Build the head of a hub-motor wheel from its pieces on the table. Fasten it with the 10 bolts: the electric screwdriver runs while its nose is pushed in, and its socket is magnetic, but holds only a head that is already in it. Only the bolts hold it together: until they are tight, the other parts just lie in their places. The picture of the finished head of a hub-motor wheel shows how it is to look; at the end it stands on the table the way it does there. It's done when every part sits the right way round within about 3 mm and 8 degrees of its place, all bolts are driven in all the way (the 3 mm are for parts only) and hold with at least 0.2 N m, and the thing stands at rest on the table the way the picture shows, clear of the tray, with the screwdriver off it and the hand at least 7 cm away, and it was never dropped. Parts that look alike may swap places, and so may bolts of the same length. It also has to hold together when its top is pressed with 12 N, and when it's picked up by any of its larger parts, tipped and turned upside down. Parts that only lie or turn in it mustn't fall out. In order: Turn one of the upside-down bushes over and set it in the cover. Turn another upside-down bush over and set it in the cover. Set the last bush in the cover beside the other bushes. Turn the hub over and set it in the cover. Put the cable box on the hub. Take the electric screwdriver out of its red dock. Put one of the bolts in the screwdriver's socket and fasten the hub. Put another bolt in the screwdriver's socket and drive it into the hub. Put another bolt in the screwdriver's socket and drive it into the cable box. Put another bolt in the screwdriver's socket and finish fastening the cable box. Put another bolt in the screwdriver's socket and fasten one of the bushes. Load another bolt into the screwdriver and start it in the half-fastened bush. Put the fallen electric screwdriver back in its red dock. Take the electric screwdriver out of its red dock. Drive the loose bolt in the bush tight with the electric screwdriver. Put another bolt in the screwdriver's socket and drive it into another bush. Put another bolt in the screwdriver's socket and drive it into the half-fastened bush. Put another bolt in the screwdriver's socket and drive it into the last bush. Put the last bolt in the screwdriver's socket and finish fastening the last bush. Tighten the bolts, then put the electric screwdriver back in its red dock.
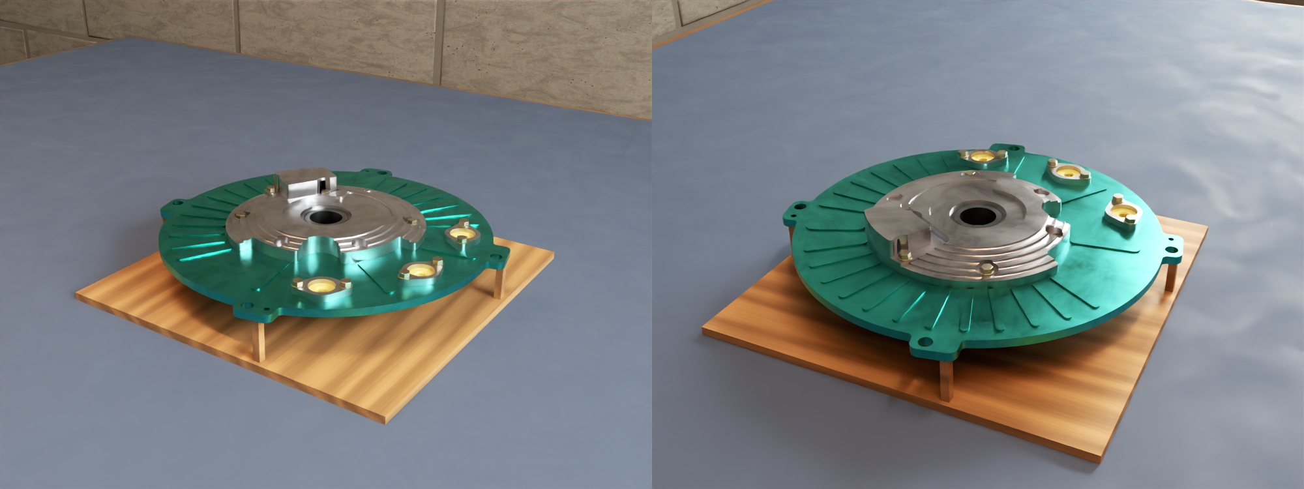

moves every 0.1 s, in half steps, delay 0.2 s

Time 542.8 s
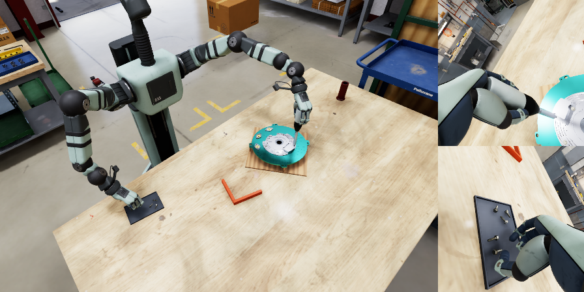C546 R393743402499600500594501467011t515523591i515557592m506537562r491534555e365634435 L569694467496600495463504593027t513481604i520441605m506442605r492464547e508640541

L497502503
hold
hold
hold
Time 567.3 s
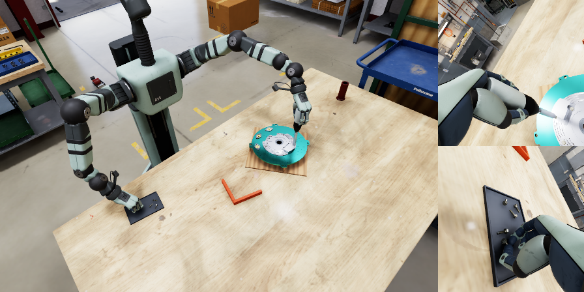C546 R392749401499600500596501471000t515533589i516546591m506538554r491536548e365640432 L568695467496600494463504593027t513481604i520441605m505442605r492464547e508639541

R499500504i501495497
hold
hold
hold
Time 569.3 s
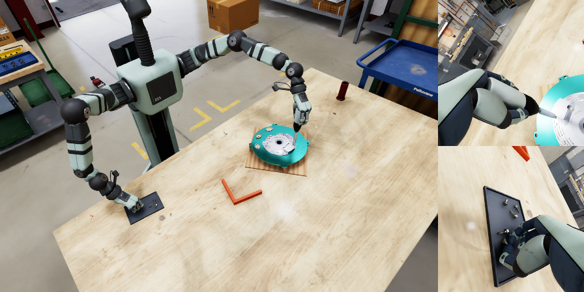C546 R392749401499600501596501471000t515534589i517546591m506537556r491535550e365639432 L568695467496600494463504593027t513481604i520441605m505442606r492464547e508639541

Rt501504499i500496498
Rt501505498i500495497
Rm500500499r500500499
Rt501506497i501494496
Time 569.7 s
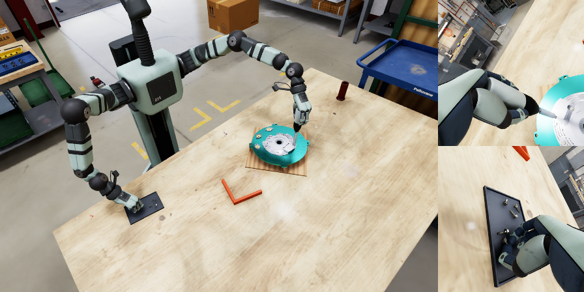C546 R392749401499600500596501471000t516534590i516546591m506537557r491535551e365639432 L568695467496600494463504593027t513481604i520441605m505442606r492464547e508639541

Rm500500498r500500498
Rt500507496i501493496
hold
hold
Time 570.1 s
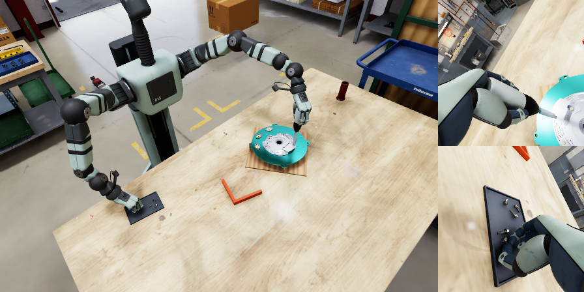C546 R392749401499600500596501471000t516534590i516545590m506537556r491535549e365640432 L568695467496600494463504593027t513481604i520441605m505442606r492464547e508639541

Rm500500499
Rt501508496i502493496r500501499
Ri502492496 Li497517495
Rt500509496i501492495
R497496501t500509495i498491494m500501499r500500499 L497494503i498517495
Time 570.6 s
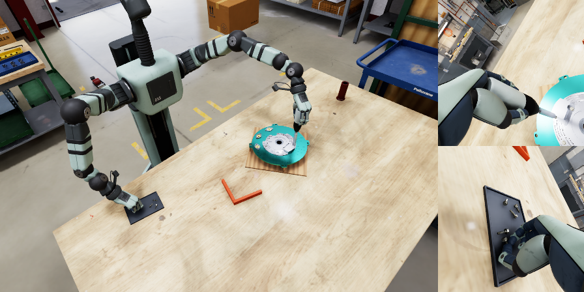C546 R392749401499600500596501471000t516534590i518545590m506537555r491536549e365640432 L568695467496600494463504593027t513481604i520441605m505442606r492464547e508639541

R499492502t502509495 L496490505t502470489
R501482503501500498500i498491494 L492482504
R504468506503502497500t503507497i499492495 L488472505500502500500
R516458509506504494500t503506497i500493495 L478464503499504502500
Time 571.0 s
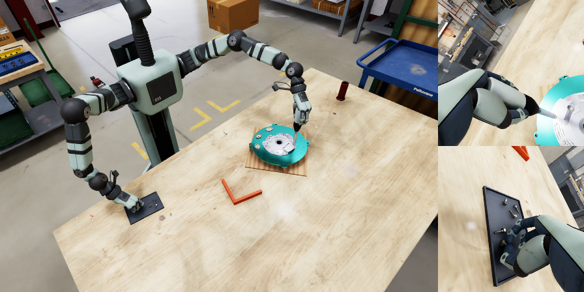C546 R392749401499600501596501471000t514535589i518545591m506538554r491536548e365639432 L568694467496600494463504593027t513481604i520441606m505441606r492464547e508638542

R527450515512504489500r500500501 L468458502497504501500
R537446521516506484500t502508496i500492494 L460456500497506501500
R546450528519508481500 L454458498497506501500
R553458532524508478500t502509495i501491494 L451462497497506501500
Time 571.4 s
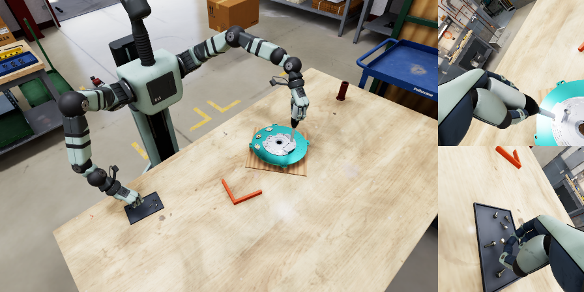C546 R396740403504600506595498469000t515534590i516545591m506538554r491536548e364633435 L564688467495600494465504594027t512481604i520441606m505441606r492464547e506634544

R558466534525510476500t502510494i499490493r500500499 L450464498499506502500
R558470534525510476500 L448466500499508502500
R557470531526510479500m500500499 L443468500497508503500
R556472529526508479500i501491494 L443470500497508503500
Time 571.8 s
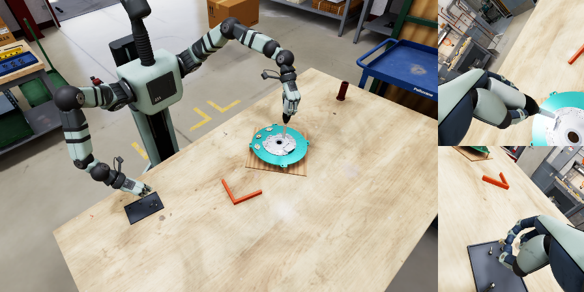C546 R410730411523594523591488460000t515534590i517545591m506538554r491536548e360631437 L552679466494600493470505595027t512481604i520441606m505441606r492464547e500624548

R557476533526508479500i502491494 L446472499497508501500
R558480534528510480500 L447474495497508501500
R557482533528510480500i501490493 L447474495497508503500
R557482531528508480500 L447474495497508503500
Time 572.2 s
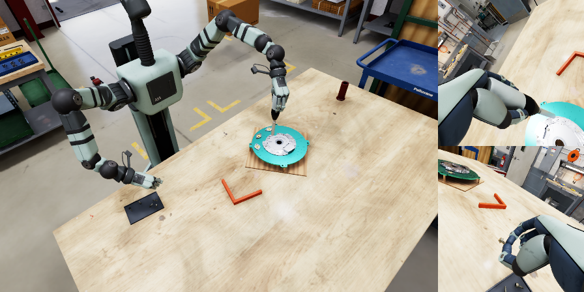C546 R421725417537585537586483453000t517534590i517545591m506538553r491536547e359633436 L542674465492599491475507597027t512481604i520441606m505441606r492464547e496620551

R557486531526506479500i502491494 L444476497497508503500
R557488531528506480500 L442476496497508501500m500514494
R556486535529506482500 L442478496497508501500
R555484537527506481500 L444478498497508503500
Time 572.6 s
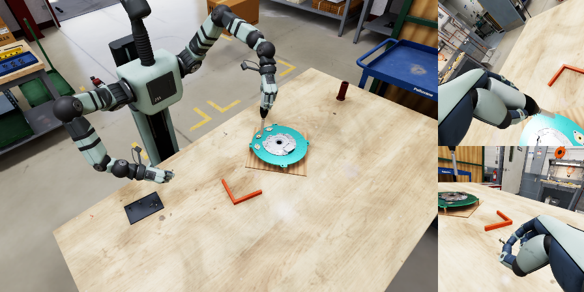C546 R437720425553566553580481443000t516534590i516545591m506538553r491536547e359641431 L528669464489599489482509598027t512481604i520441606m505441606r492464547e491614555

R557484538528506480500 L445478501497508503500
R559488538530506480500 L447476502497508501500
R558490534529506482500 L448478498497508501500
R558492534528504484500 L449480496497508503500
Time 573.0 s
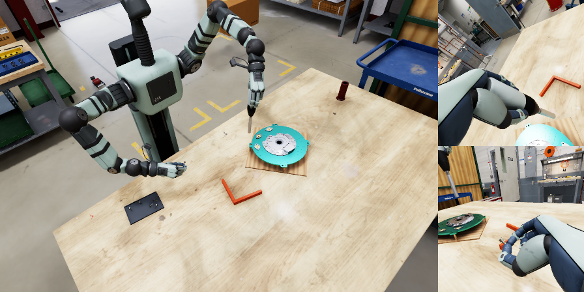C546 R448717432563548562575483436000t516534590i516545591m506538553r491536547e362647428 L517665463488599488487510599027t512481604i520441606m506441605r492464547e488612557

R561492539531502483500 L446480497497508503500
R562490541531502483500 L446482499497508501500
R563490539529502482500t500510494 L446480499496508501500t503470489
R565492540529502482500 L448482500497508501500
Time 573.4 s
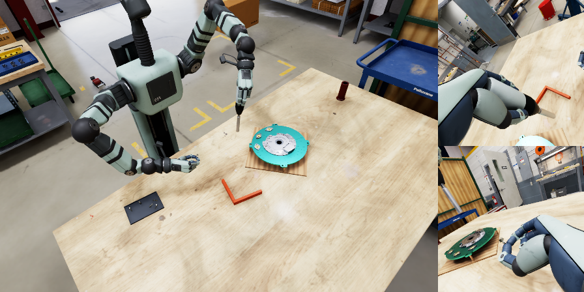C546 R462714440569524568571489431000t517534590i516545591m506538553r491536547e370658425 L506661461485598487493512599027t512481604i520441606m506441605r492464547e485610559

R569492541529502482500 L456484500497506501500
R563492539526502485500 L468486500497504501500
R550494535521500488500 L479490501t504470489
R537496529516500490500 L487492502499502502500
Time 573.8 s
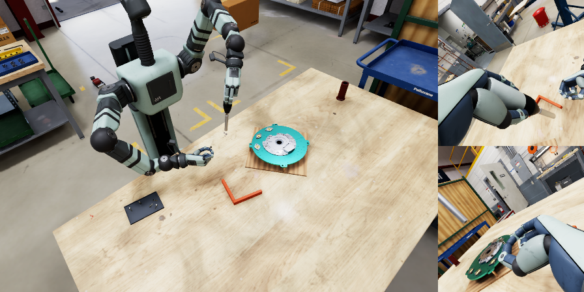C546 R479712450572496570570497428000t516534590i516545591m506538553r491536547e385672426 L494657461484598486498514599027t512481604i520441606m506441605r492464547e481607561

R523496520510500495500 L493494502
R511498512 L497496501
R504498508501500498500
hold
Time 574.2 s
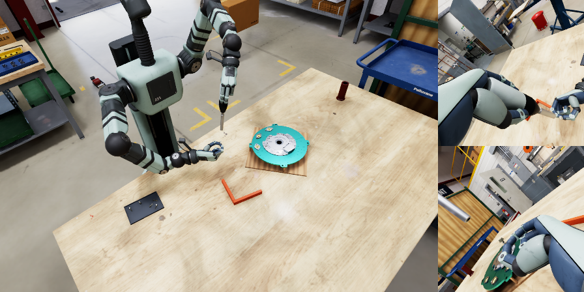C546 R486710455571484569570501428000t516534590i516545591m506538553r491536547e391677427 L492657460483597486499514599027t513481604i520441606m506442605r492464547e481607561

hold
hold
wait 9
Rt499510494
hold
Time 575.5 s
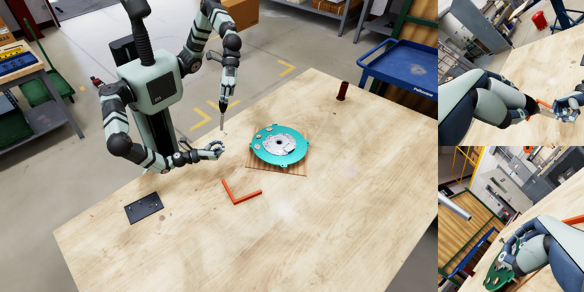C546 R487710455571484569570500428000t516534590i516545591m506538553r491536547e391677427 L492657460483597486499514599027t513481604i520441606m506442605r492464547e481607561

hold
hold
hold
hold
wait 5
